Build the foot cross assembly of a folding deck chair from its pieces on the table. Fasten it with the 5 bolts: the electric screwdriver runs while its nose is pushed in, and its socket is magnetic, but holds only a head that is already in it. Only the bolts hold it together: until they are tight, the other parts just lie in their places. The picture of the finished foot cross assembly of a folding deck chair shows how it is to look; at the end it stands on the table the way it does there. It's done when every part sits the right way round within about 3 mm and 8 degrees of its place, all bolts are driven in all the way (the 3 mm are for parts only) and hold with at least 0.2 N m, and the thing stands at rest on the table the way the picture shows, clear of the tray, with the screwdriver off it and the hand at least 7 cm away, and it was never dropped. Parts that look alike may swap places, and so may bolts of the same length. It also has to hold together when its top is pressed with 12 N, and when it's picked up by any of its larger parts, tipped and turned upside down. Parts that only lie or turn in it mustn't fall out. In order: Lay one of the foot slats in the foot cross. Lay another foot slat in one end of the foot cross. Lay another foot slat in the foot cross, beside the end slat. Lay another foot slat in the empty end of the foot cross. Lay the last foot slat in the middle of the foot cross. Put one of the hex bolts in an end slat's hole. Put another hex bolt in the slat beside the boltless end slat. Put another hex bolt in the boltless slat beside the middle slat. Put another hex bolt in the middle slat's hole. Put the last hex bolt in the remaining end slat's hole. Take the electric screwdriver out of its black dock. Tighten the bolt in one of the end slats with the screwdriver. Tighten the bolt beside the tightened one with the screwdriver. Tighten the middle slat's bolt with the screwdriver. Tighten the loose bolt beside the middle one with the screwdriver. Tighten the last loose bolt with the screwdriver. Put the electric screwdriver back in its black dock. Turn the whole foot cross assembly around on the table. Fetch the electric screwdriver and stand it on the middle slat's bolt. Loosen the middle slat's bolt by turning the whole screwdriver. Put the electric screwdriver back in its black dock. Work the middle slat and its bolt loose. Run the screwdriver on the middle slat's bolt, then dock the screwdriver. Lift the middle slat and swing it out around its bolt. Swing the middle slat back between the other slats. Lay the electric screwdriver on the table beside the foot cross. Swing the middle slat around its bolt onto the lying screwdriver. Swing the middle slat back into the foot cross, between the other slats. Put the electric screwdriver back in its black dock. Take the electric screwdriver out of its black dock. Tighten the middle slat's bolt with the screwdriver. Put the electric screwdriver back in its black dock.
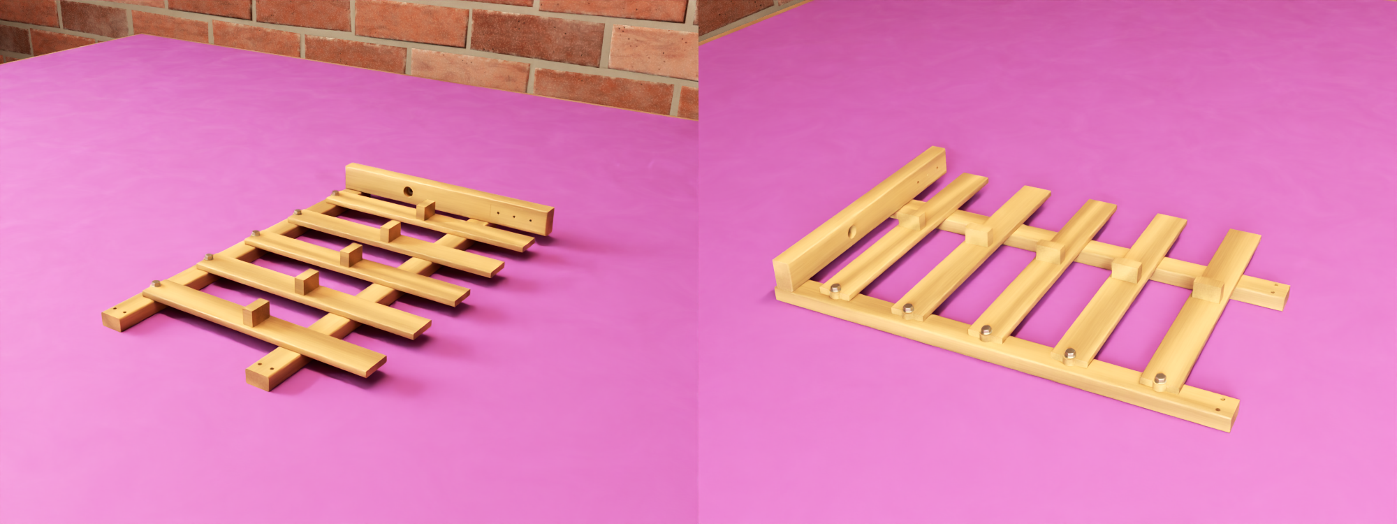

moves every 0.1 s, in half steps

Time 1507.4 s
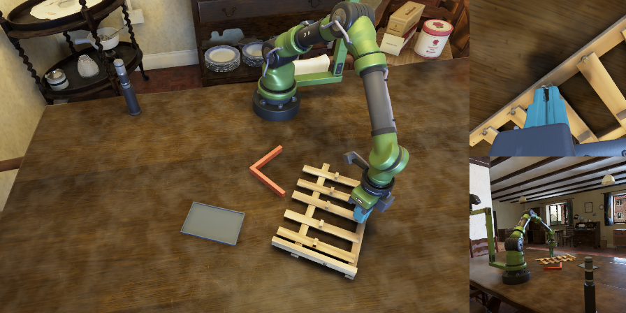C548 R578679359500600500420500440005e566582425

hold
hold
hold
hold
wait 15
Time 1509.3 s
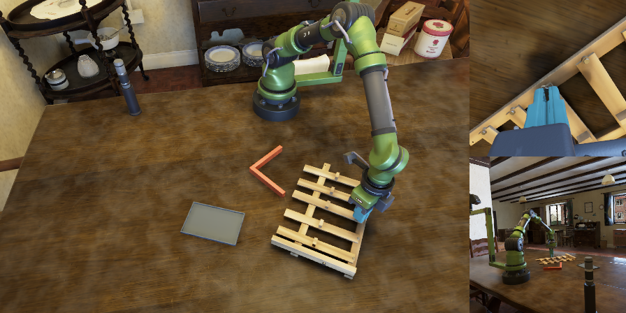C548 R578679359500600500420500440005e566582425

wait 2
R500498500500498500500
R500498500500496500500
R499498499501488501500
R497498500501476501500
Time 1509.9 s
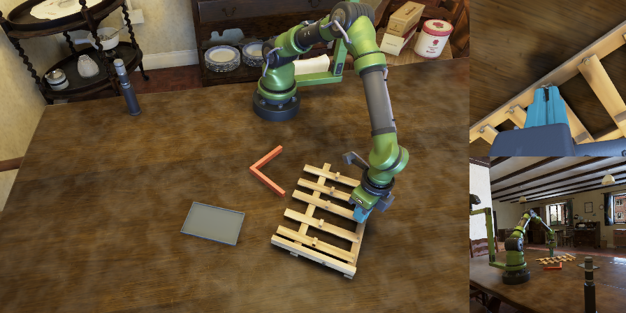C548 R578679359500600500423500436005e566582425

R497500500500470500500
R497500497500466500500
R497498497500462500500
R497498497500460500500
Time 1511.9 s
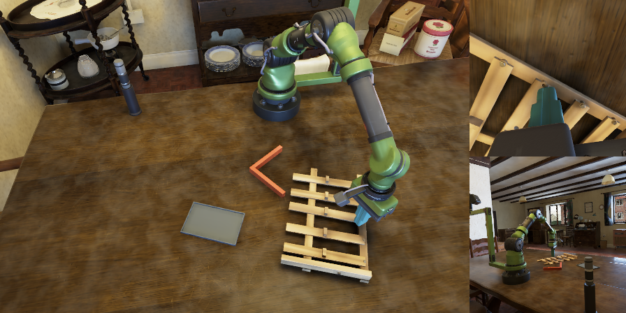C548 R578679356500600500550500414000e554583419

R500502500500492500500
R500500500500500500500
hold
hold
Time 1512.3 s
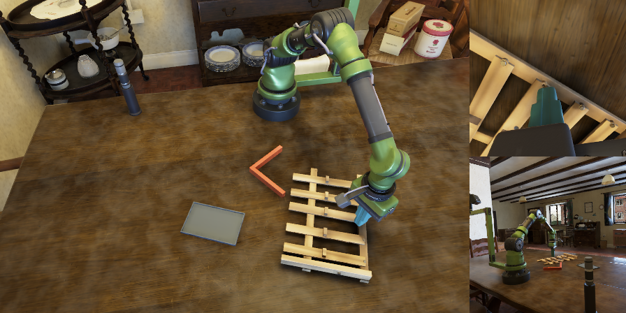C548 R578679355500600500552500415000e554583419

hold
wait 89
R500500500500500500520
R500498500
R500496500
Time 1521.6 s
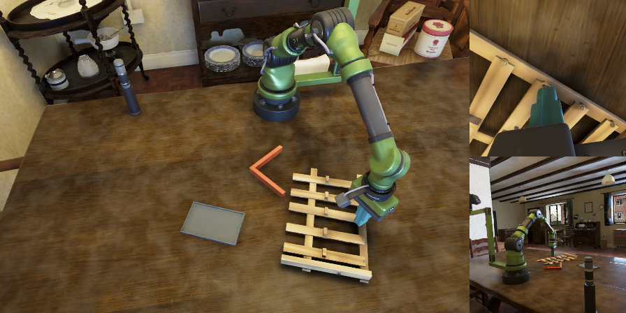C548 R578679356500600500552500415000e554583419

hold
hold
hold
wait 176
R500496500
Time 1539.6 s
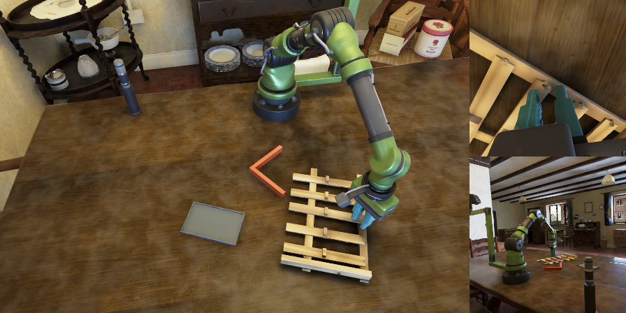C548 R578678356500600500552500415020e554583419

R500488500
R500482500500504500500
R497482500500510500500
R494486503500516500506
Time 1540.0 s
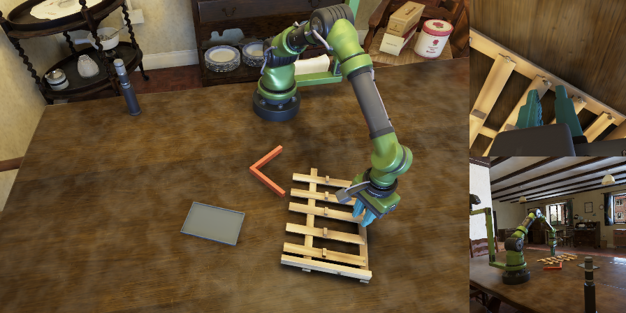C548 R577675355500600500549500413020e554581420

R491494503500526500500
R489498502499532501500
R490500504500536503500
R490500504501538501500
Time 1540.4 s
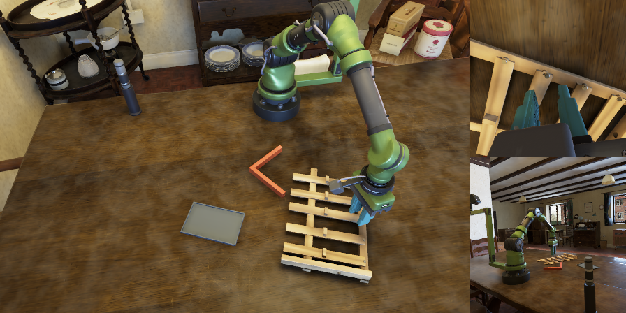C548 R575674356499600500527500404026e555580422

R490500504500538500500
R488500505499536501500
R488500505500536503500
R487500504501538501500
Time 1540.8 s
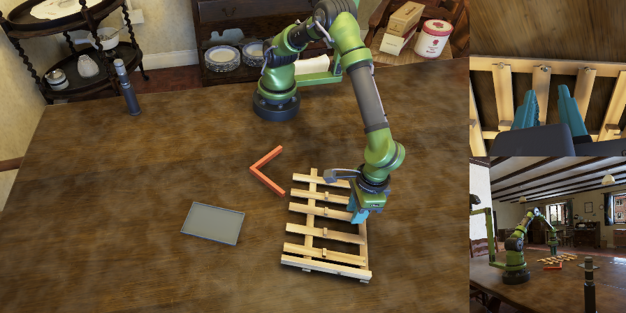C548 R573674357498600500499500400026e556579423

R490500504500538500500
R490500504500536500500
R487500504501536501500
R487500504501538501500
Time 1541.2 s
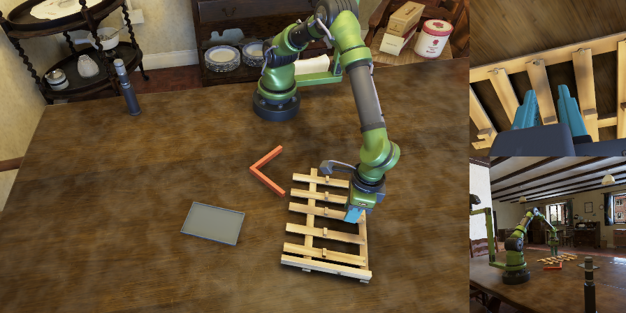C548 R570674358498600501470500404026e557578424

R488502505501538501500
R490502507501538501500
R491500505501536501500
R490500504501536501500
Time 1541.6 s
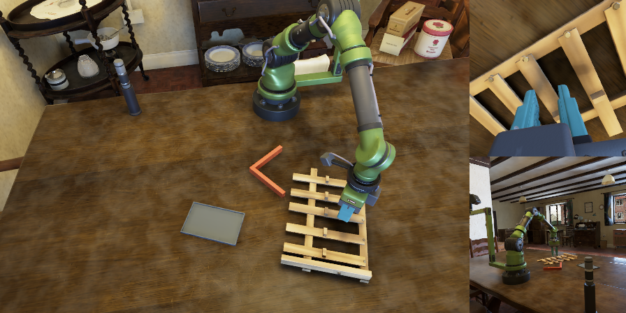C548 R568674359497600503444500417026e558578424

R487500504501538501500
R487500504500538500500
R487500504500536500500
R490500504501536501500
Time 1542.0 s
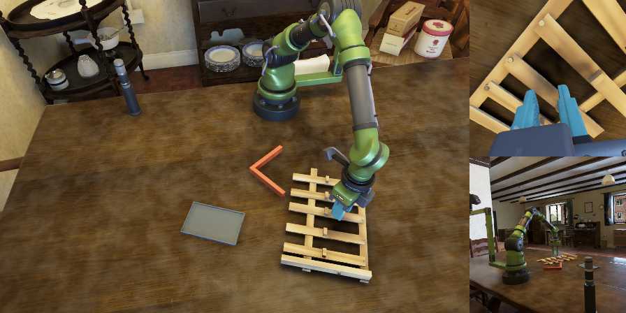C548 R565674360497600504423500437026e558578425

R490500504501538501500e514502503
R491500505501538501500
R491500505501536501500
R490500504501536499500
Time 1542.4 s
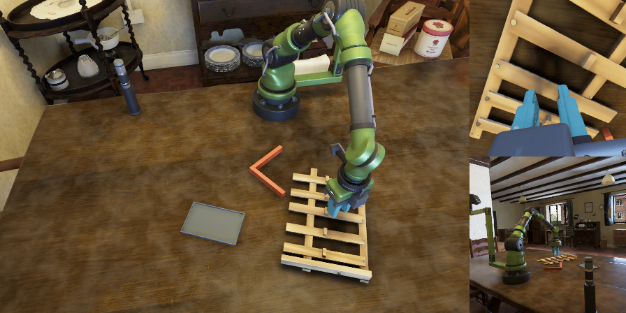C548 R563674361497600506408500461026e561578426

R488500505501538499500
R488500505501538501500
R488500505501536501500
R488500505503536500500
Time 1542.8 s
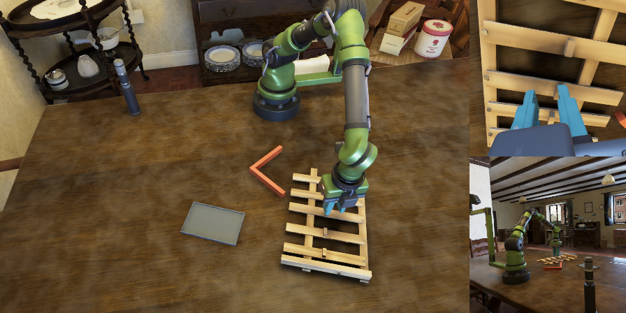C548 R561674362499600507401500489026e561578426

R490500504501538499500
R491502503501534499500
R491500503500530500500
R493502504501524501500
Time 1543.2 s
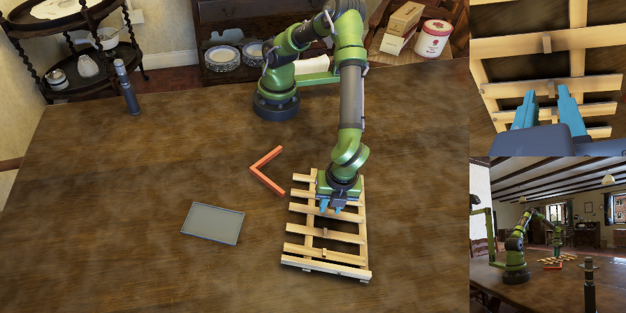C548 R558674363502600508401500516026e561578426

R496508504500516500500
R496514501500508500500
R497518500
R500520500
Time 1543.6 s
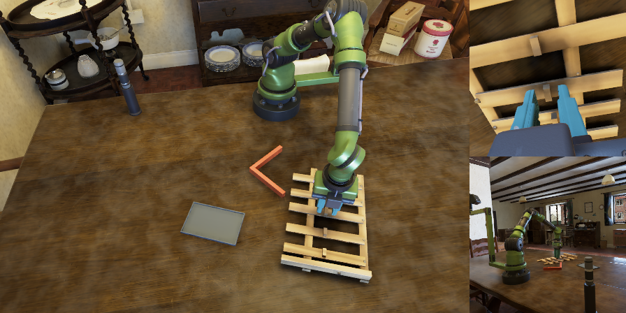C548 R558677364502600508403500524026e562579425

R500516500
R500508500
R500504500
hold
